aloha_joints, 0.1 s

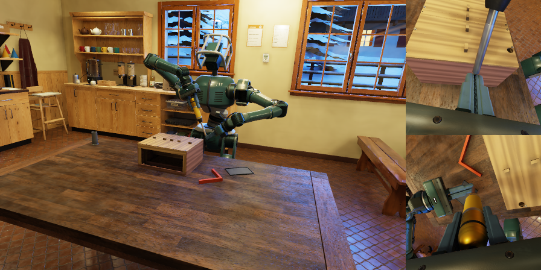R joints 129 26 -114 104 -51 53 76, 424 10 1124, 8 44 -89, -19 -88 -45, 31. L joints 74 52 -86 97 -51 58 -73, 442 100 964, -14 -79 -60, -98 17 0, 2. Torso joints 413. Base. Camera 1799 502 1369, -92 -29 -27, -32 95 5
[1.287, 0.910, -1.499, 1.697, -0.882, 1.006, -1.281, 0.02, 2.244, 0.453, -1.987, 1.820, -0.883, 0.919, 1.331, 0.28, 0.413, 0.000, 0.000, 0.000]

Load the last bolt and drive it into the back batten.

[1.287, 0.910, -1.498, 1.698, -0.880, 1.006, -1.282, 0.00, 2.245, 0.454, -1.988, 1.819, -0.881, 0.919, 1.337, 0.00, 0.413, 0.000, 0.000, 0.000]
